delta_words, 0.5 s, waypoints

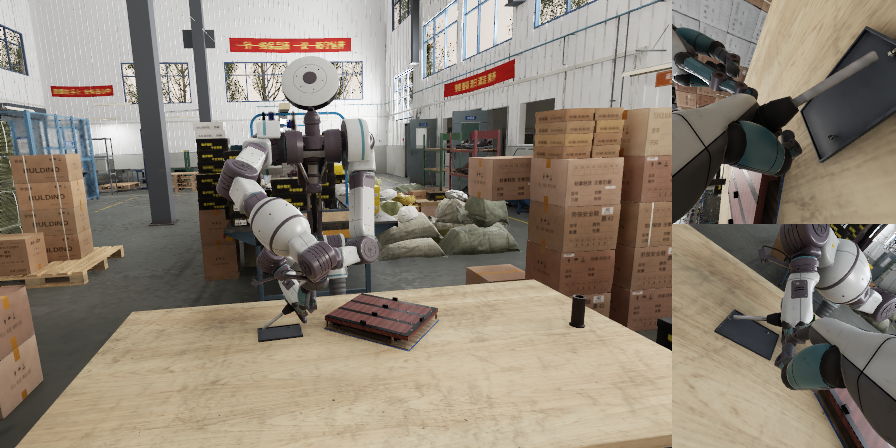R -99 531 1210, 0 100 0, -14 0 99, 0, tips 44 95 117, 40 136 149, 8 50 80. L -106 590 1378, 52 83 21, -36 -1 93, 0, tips 48 -77 128, 29 -50 81, 8 -50 81. Base. Camera 630, -1 19 98, 100 3 0

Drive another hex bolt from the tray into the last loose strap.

R right 0t500500500i500500500m500500500 L left 16 up 51 near 24 tipnear 3 cw 11 tipright 7t499497498i501493492m500492493 B500500500
